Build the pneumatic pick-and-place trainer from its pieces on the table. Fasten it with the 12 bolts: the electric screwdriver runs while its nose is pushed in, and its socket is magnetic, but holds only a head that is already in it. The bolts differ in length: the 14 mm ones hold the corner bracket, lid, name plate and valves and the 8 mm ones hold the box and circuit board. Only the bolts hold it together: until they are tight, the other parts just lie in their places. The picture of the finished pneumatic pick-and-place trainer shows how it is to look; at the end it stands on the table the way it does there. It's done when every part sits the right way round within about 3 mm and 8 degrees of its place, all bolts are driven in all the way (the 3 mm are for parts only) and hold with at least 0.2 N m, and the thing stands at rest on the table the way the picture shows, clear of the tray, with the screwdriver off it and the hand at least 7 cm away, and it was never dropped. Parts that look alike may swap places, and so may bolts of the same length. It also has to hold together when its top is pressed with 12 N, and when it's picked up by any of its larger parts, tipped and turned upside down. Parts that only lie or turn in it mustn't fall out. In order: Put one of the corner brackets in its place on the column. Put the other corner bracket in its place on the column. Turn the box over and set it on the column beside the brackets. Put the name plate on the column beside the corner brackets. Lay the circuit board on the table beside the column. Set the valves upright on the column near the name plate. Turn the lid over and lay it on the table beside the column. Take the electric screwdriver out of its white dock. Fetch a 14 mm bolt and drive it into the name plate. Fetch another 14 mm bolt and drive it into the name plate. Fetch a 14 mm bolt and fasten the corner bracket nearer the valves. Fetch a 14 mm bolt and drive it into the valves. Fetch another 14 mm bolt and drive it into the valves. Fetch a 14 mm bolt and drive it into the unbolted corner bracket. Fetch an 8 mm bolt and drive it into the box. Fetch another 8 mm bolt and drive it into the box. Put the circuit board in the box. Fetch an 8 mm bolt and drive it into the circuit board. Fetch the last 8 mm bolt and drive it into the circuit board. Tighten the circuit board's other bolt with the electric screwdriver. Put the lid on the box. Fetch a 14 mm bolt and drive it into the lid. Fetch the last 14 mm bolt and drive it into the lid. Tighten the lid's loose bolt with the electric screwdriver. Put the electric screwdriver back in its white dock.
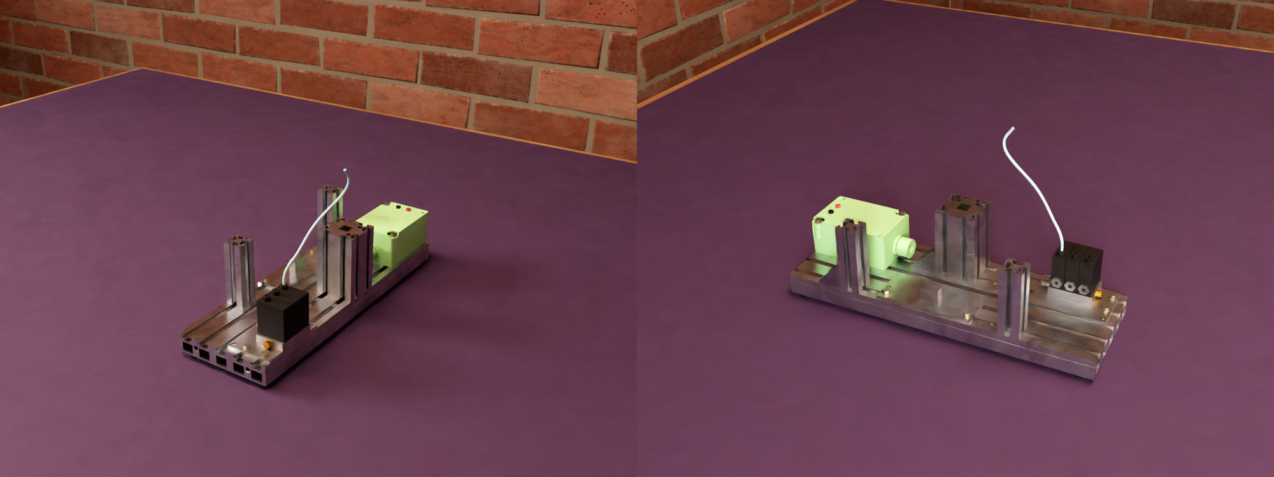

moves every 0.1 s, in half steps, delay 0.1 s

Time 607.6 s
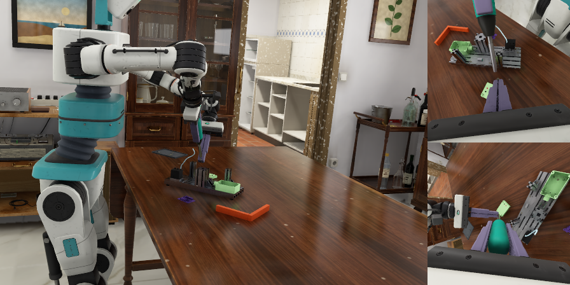C512 R490587667512580559485560422037e484512556 L494617689488579440402499518002e436538755

hold
L500498500
hold
hold
hold
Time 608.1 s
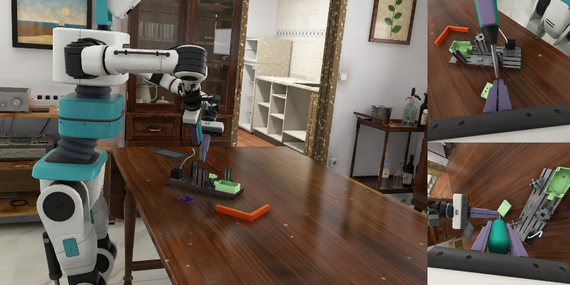C512 R490589669511580559485561422037e485514557 L494616689488579440402499518002e436538755

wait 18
R501500502
R501500504
R500502503
hold
R500502503
hold
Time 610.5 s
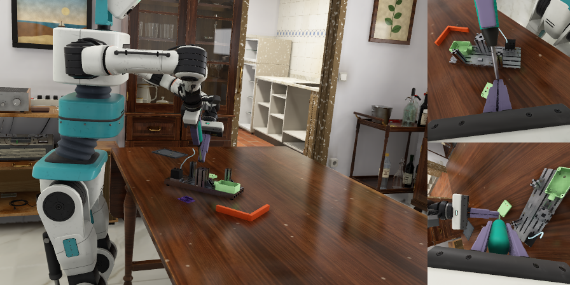C512 R491590669511580559484561422037e485514558 L494616689488579440402499518002e436538755

R500502503
R501500502500498497500
R498502501500496497500
R498500501501492494500
R501500502498488491500
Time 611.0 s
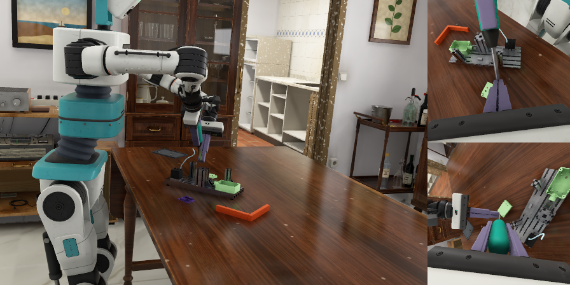C512 R491591670512580560486561422037e485514559 L494617690488580441402499518002e436538755

R502498503498484487500
R503500500499480486500
R503502498498478484500
R500502497497474480500e500484503
R499502498496470475500
